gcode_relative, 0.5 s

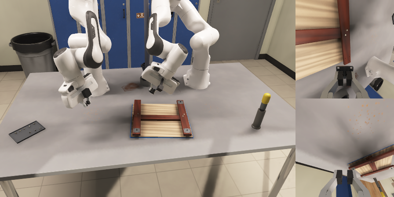R 425 -379 912, 10 31 -95, -76 64 13, 10. L 345 -24 916, -1 -52 -85, -19 -84 52, 6. Camera 1417 -241 1576, -82 14 -55, 16 99 2

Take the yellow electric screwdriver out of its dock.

T1 G91 G1 X-6.3 Y-108.7 Z-31.5 A-5.3 B5.3 C-15.7 S9.8
T2 G91 G1 X-30.8 Y-33.6 Z-17.3 A17.0 B-10.6 C-36.9 S0.0
